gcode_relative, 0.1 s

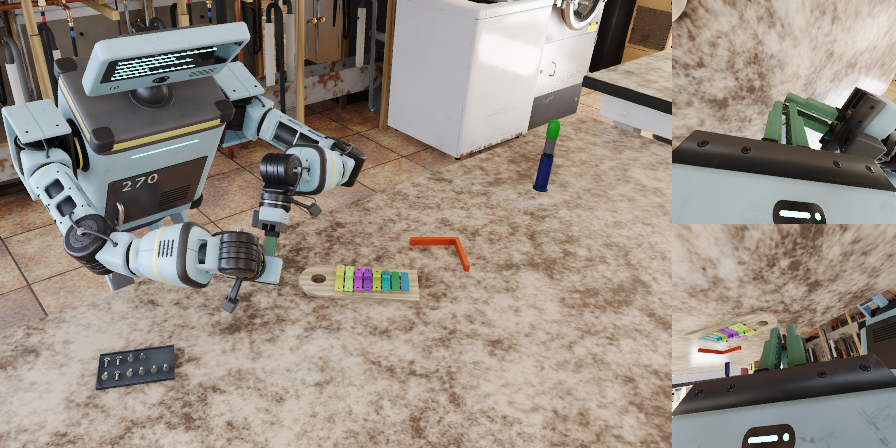R 568 20 120, -43 51 -75, -76 -65 0, 10. L 552 40 137, 37 -43 -82, 60 -56 57, 7. Base. Camera 1482 -535 915, -66 54 -53, 62 78 3

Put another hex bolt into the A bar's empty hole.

T1 G91 G1 X3.0 Y-6.4 Z1.0 A-0.3 B-0.4 C0.0 S9.8
T2 G91 G1 X-0.8 Y5.6 Z3.5 A0.2 B0.5 C0.0 S0.1
